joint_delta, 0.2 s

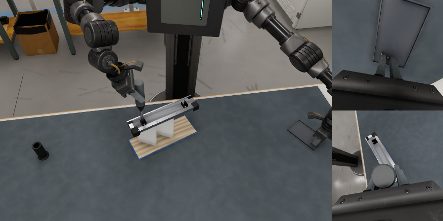R joints 109 21 -98 64 -78 42 36, 613 -127 346, -11 49 -86, 97 26 2, 37. L joints 58 46 -7 15 -71 -60 76, 524 657 17, 0 0 -100, -70 71 0, 12. Torso joints 722. Base. Camera 1267 31 1099, -62 -6 -78, -10 99 1

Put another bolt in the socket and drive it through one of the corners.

R497504503499503505497490 L501500500498502500498500 B500500500
